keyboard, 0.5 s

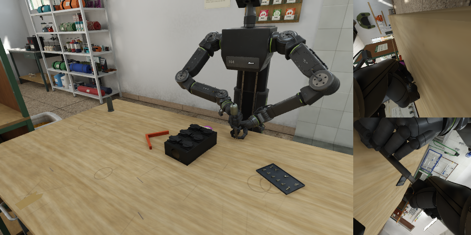R 244 469 880, -41 36 -84, 91 10 -40, 0, tips 31 55 85, 16 28 63, 5 26 63, -7 22 60, -18 22 59. L 285 572 944, -49 53 -69, 82 0 -57, 3, tips 15 -29 90, 15 -51 92, 6 -37 58, -9 -35 51, -19 -33 46. Base. Camera 577, -2 42 91, 100 5 0

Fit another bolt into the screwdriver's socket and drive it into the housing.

R> a6 r22 s8 L> d2 r10 w3 middle -1 0 2 ring 0 1 3 little 1 1 1
